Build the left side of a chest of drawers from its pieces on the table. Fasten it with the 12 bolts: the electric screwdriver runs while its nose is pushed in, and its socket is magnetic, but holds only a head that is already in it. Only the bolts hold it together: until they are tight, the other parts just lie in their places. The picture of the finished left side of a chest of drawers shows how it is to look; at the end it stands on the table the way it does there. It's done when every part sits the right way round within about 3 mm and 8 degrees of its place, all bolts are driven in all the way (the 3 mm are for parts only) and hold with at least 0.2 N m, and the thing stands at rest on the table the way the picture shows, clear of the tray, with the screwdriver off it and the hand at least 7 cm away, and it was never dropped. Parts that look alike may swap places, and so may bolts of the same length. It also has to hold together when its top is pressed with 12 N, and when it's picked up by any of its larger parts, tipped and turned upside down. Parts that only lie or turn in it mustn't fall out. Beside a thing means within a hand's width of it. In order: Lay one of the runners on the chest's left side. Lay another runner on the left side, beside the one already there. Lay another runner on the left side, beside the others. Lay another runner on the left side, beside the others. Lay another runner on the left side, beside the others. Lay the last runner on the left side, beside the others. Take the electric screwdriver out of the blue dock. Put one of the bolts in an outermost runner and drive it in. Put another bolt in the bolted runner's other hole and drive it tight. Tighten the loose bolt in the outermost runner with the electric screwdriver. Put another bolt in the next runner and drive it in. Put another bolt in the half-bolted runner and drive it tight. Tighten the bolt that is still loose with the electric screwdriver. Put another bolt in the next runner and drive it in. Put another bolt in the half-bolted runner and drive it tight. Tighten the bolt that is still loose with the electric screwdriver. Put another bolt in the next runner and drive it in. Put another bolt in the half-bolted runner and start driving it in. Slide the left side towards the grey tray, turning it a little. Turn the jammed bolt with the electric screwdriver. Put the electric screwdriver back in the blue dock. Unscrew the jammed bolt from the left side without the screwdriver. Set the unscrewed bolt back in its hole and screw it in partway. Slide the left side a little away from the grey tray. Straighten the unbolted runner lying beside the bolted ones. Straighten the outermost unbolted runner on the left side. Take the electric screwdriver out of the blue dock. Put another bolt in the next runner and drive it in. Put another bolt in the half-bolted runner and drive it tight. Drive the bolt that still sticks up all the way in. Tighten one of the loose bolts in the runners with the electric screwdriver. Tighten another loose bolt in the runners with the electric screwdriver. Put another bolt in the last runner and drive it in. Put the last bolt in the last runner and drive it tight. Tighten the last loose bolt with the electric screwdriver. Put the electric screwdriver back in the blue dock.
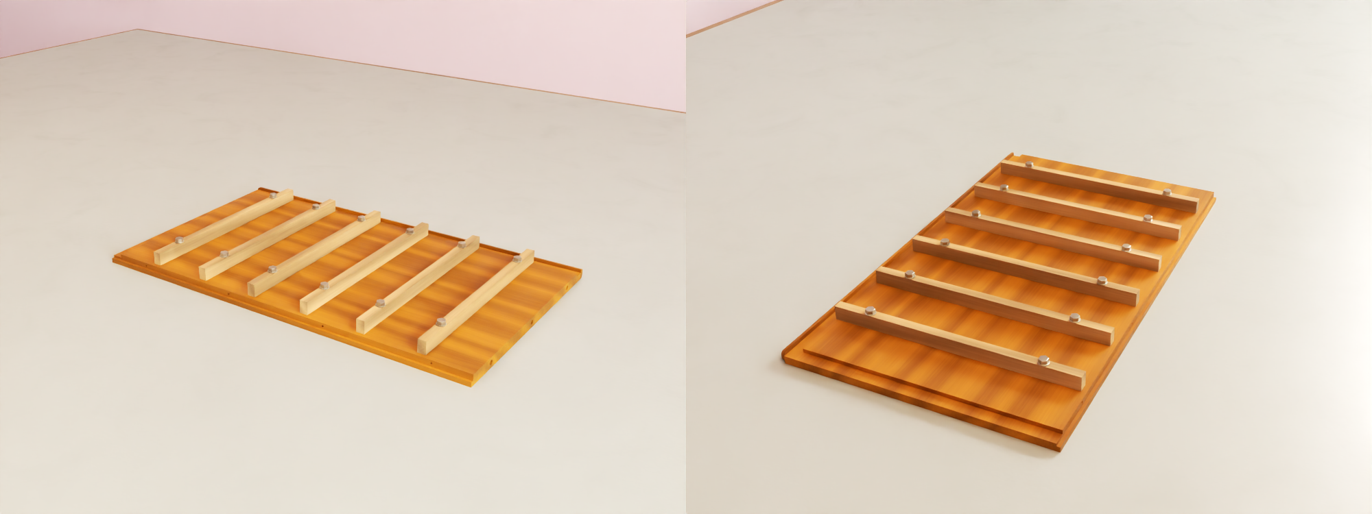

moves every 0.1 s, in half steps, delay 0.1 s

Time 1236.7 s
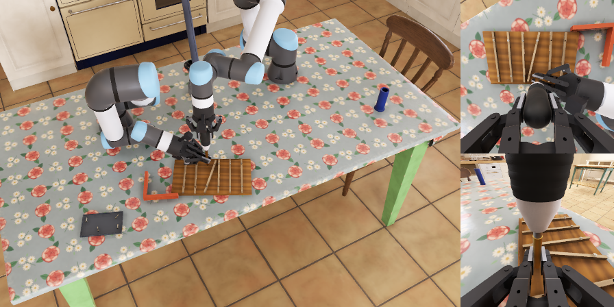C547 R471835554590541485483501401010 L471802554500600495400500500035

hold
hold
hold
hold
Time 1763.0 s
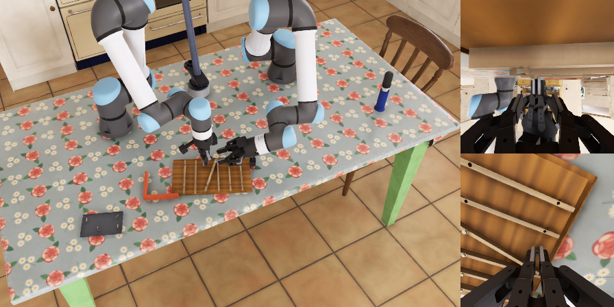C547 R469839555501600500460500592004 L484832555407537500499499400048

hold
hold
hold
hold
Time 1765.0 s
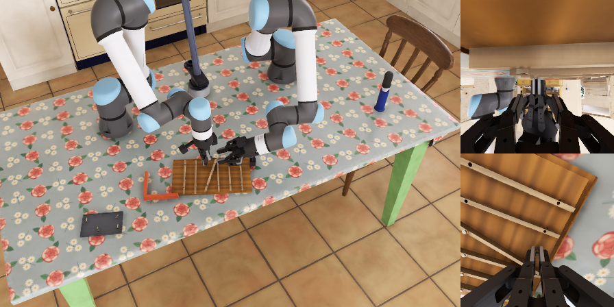C547 R469840555501600500460500592004 L484832555407537500499499400048

L541486501
L548482501
L548482501
L548484499
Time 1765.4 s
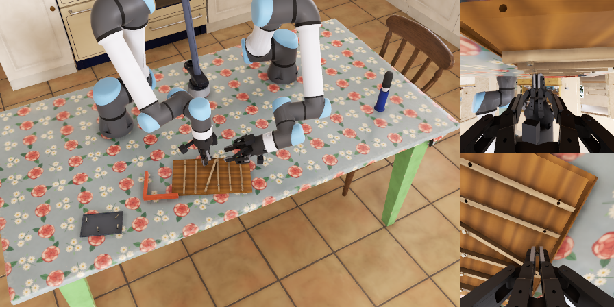C547 R469840555501600500460500592004 L493829556407537500500499400048

L546484500
L546482500
L544486500
L524492500
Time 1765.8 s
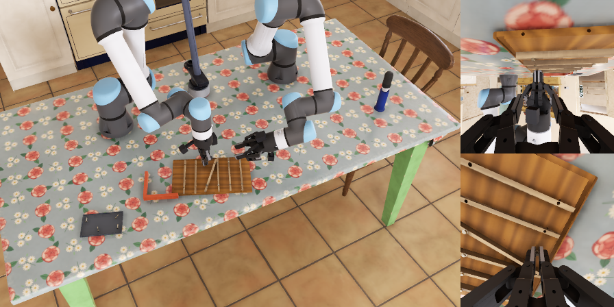C547 R469840555501600500460500592004 L503826556407537500500499400048

hold
hold
hold
hold
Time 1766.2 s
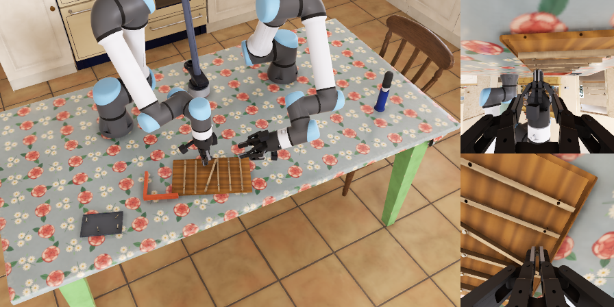C547 R469840555501600500460500592004 L505825556407537500500499400048

hold
hold
hold
hold
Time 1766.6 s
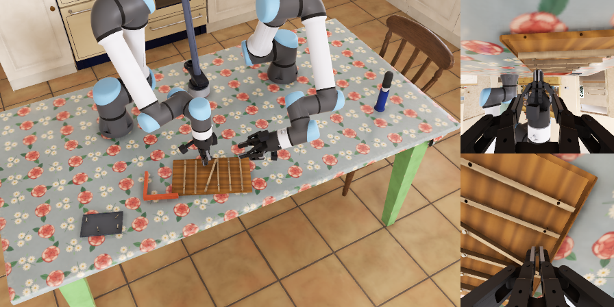C547 R469840555501600500460500592004 L505825556407537500499499400048

R501508498499498502500
R501508498499496502500
R501508498497494501500
R501508498497494501500
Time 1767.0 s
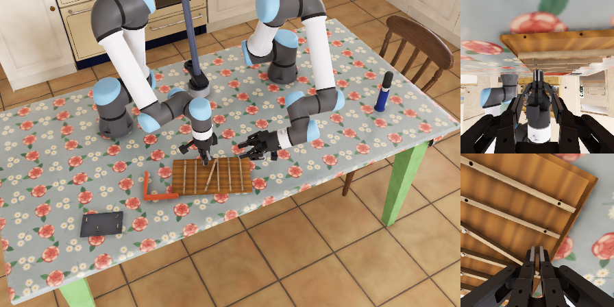C547 R469840555501600501459500591004 L505825556407537500499499400048

hold
R501508498500496500500
R501508498500494500500
R501508498499494502500
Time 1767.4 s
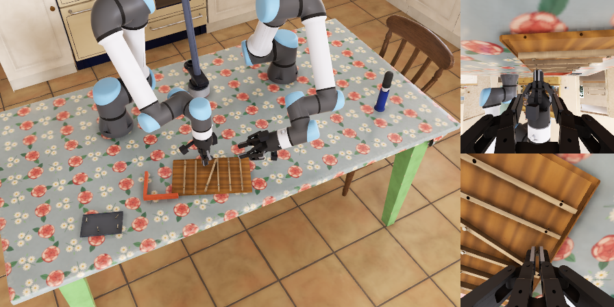C547 R469840555501600500456500590004 L505825556407537500499499400048

R501508498497494501500
R501508498498494499500
hold
R501508498499496502500
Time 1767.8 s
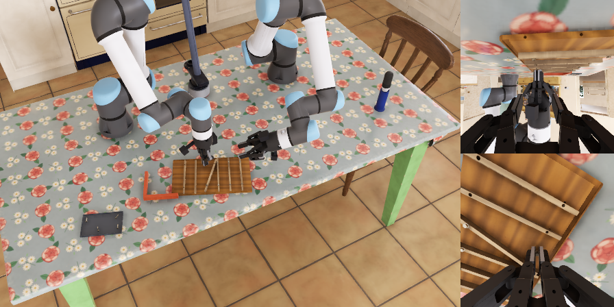C547 R469840555501600500452500588004 L505825556407537500499499400048

R501508498499494502500
R501508498498494499500
R501510498498494499500
hold
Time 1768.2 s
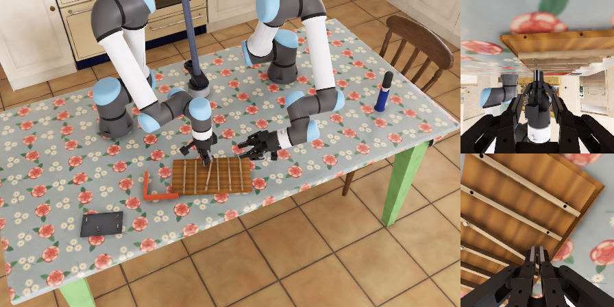C547 R469840555501600500449500586004 L505825556407537500499499400048

R501510498499494502500
hold
R501508498498494499500
R501508498498494499500
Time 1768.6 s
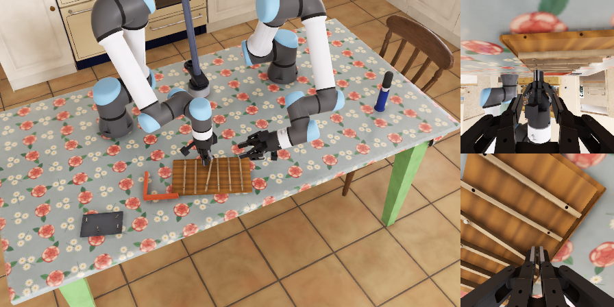C547 R469840555501600501447500585004 L505825556407537500499499400048

R501508498497494501500
R501508498499494502500
R501508498499494502500
R501508498498494499500
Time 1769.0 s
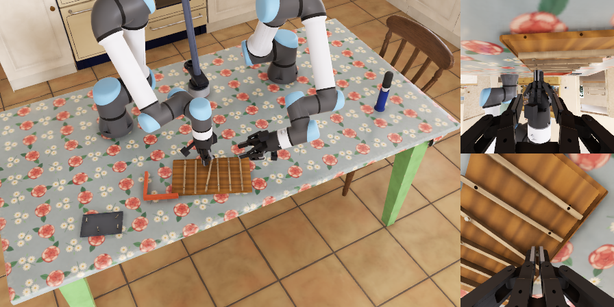C547 R469840555501600501444500583004 L505825556407537500499499400048

R501508498498494499500
hold
R501508498499496502500
R501508498499494502500
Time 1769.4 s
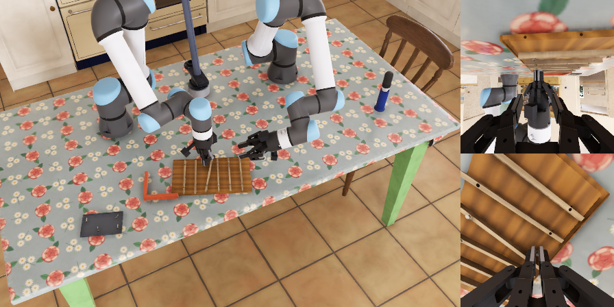C547 R469840555501600500441500581004 L505825556407537500499499400048

R501508498498494499500
R501508498498494499500
R501508498498494499500
R501508498500494500500
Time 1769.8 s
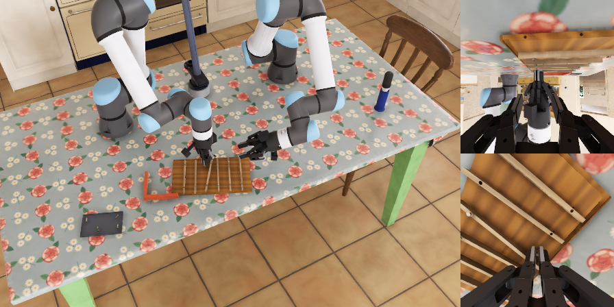C547 R469840555501600500438500578004 L505825556407537500499499400048

R501508498499494502500
hold
R501508498498496499500
R501510498498494499500
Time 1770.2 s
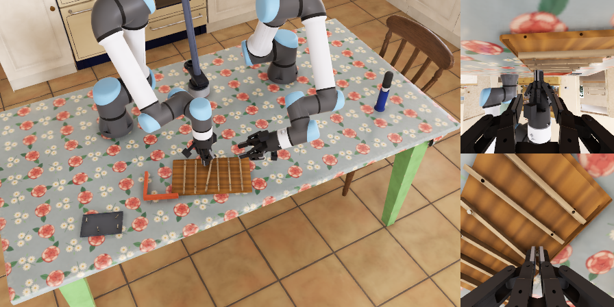C547 R469840555501600501435500576004 L505825556407537500499499400048

R501510498497494501500
R501510498499494502500
R501510498500494500500
R501510498498496499500
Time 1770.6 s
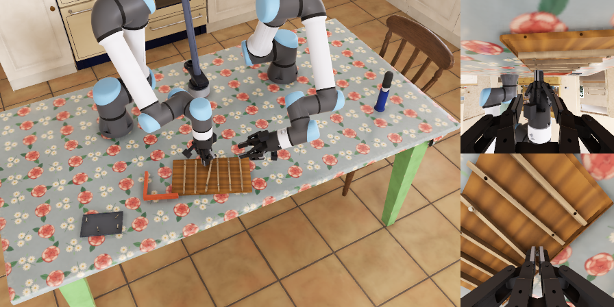C547 R469840555500600501432500574004 L505825556407537500499499400048

R501510498497496501500
R502510496497494501500
R502510496498494499500
R502510496498496499500
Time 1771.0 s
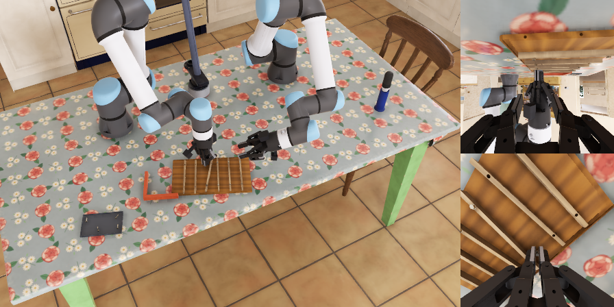C547 R469840555500600501430500571004 L505825556407537500499499400048

R502510496497496501500
R502510496497494501500
R502510496498494499500
R501510498498494499500
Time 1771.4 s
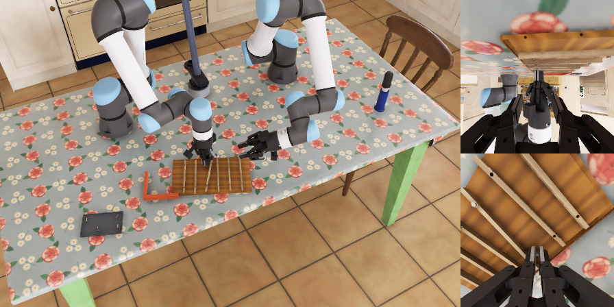C547 R469840554501600501427500569004 L505825556407537500499499400048

hold
R502510496497496501500
R502510496497494501500
R502510496497494501500
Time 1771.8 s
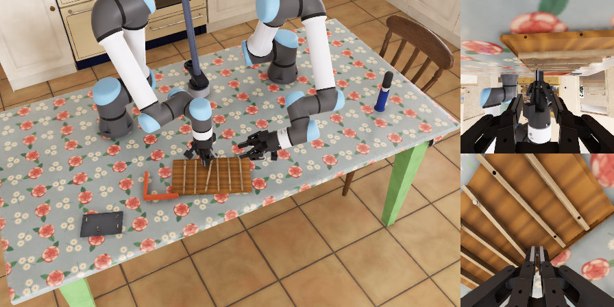C547 R469840554501600500425500566004 L505825556407537500499499400048

R501508498498494499500
R502508496498494499500
hold
R503508497497496501500
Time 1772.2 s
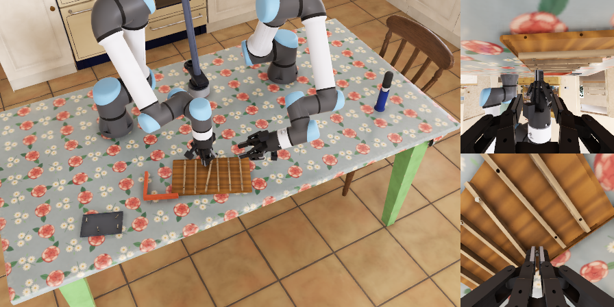C547 R469840554501600501423500564004 L505825556407537500499499400048

R503508497497494501500
R502510496498494499500
R502510496498494499500
R502508496498494499500
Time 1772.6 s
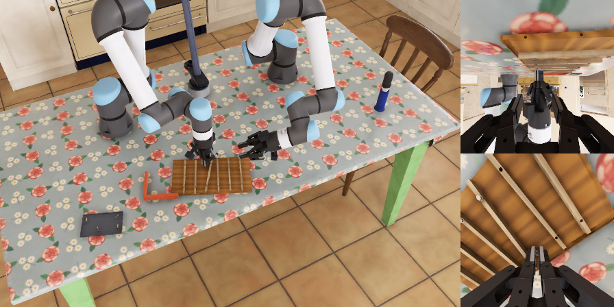C547 R469840554501600501421500561004 L505825556407537500499499400048

R502508496498494499500
hold
R503508497497496501500
R503508497497494501500
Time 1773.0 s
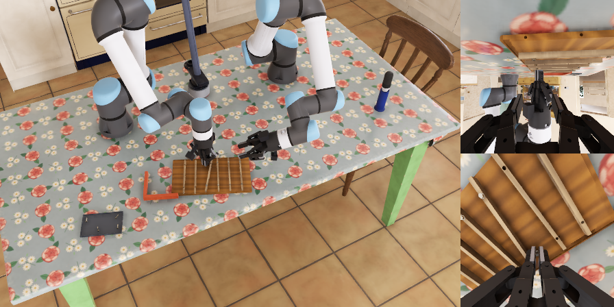C547 R469840554501600501419500559004 L505825556407537500499499400048

R503508497498494499500
R502508496500494500500
R502510496498494499500
R503510499498496499500
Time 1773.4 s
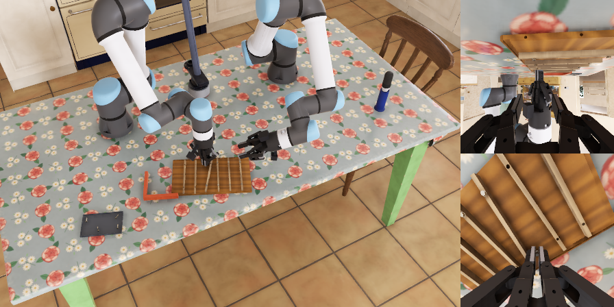C547 R469840554500600501416500555004 L505825556407537500499499400048

R503510497498496499500
R503510497498494499500
R503510497498494499500
R503510497498494499500
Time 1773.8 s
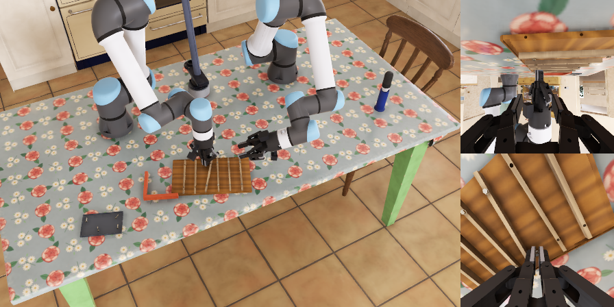C547 R469840554500600501415500552004 L505825556407537500499499400048

hold
R503510499498496499500
R503510499498494499500
R503510499498494499500
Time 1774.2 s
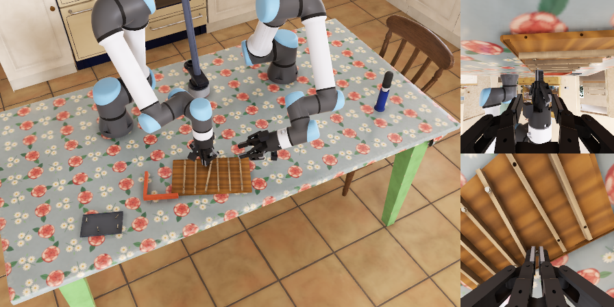C547 R469840554500600501413500550004 L505825556407537500499499400048

R503510497498494499500
hold
R503508497498496499500
R503508497498494499500
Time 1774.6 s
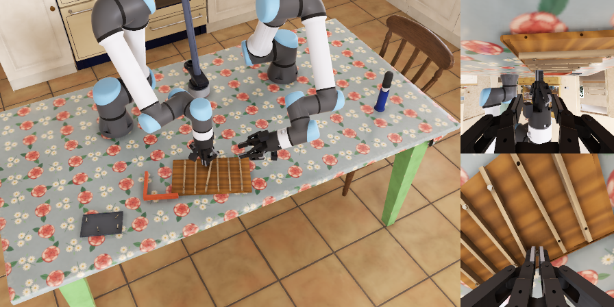C547 R469840554500600501412500547004 L505825556407537500499499400048

hold
hold
hold
hold
